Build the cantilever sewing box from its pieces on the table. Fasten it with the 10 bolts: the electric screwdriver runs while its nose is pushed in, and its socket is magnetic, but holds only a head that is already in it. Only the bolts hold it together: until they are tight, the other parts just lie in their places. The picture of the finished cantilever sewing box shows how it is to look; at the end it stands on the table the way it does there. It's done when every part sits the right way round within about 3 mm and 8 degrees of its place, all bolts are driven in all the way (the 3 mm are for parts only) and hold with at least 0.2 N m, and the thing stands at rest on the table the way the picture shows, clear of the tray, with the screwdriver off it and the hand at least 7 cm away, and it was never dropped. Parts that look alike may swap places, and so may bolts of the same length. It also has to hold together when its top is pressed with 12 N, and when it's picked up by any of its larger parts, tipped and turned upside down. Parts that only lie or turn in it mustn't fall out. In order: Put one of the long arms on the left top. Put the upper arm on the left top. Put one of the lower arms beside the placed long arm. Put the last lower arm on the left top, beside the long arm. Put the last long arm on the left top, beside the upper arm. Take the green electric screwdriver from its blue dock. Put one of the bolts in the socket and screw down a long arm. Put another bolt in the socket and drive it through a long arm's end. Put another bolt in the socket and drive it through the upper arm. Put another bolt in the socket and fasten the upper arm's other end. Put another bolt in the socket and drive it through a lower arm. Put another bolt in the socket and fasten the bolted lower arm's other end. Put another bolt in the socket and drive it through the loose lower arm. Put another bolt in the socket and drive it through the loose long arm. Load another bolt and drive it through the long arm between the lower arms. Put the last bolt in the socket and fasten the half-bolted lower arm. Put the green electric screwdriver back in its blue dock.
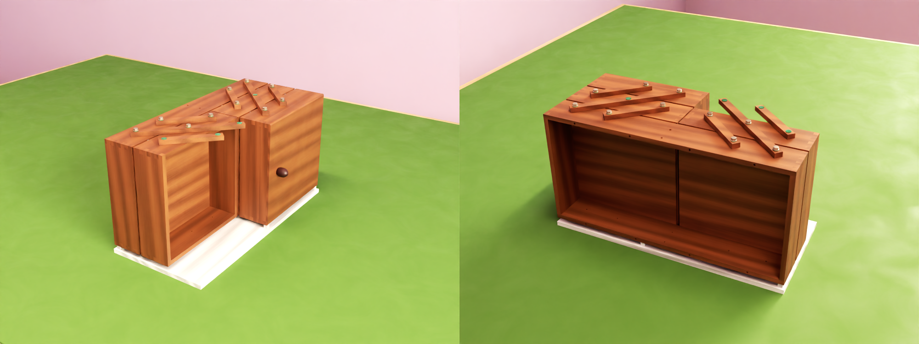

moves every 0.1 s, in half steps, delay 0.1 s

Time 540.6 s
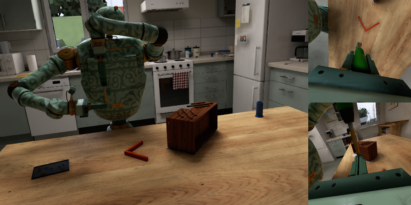C516 R441574506597509522522502402001e327555533 L440542506502600499518499402034e504501536

hold
hold
hold
hold
hold
hold
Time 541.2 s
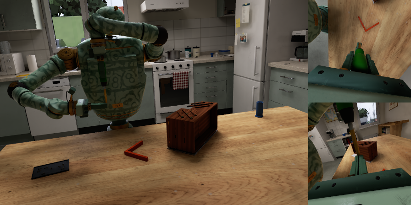C516 R441574506597509522522502403001e327555533 L440542506502600499518499402034e504501536

hold
hold
hold
hold
hold
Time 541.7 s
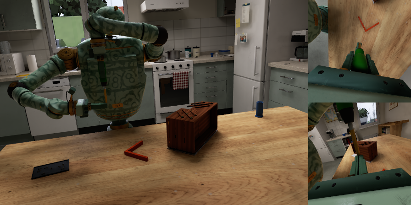C516 R441574506597509522522502403001e327555533 L440542506502600499518499402034e504501536

hold
hold
hold
hold
hold
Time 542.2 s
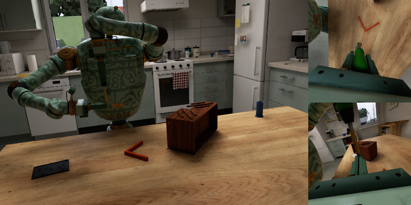C516 R441574506597509522522502403001e327555533 L440542506502600499518499402034e504501536

hold
L500506503
L500508503
L502510501
hold
hold
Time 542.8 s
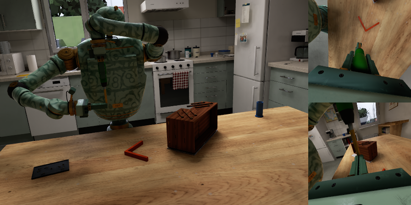C516 R441575506597509522522502402002e327555533 L441543506502600499518499402034e505502536

L500500503
L500496503
L500494503
hold
hold
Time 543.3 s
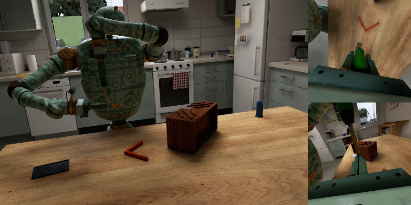C516 R441574506597509522522502403001e327555533 L441542506502600499518499402034e505502536

hold
hold
hold
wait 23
R500500503500500500515
R500500503500500500509
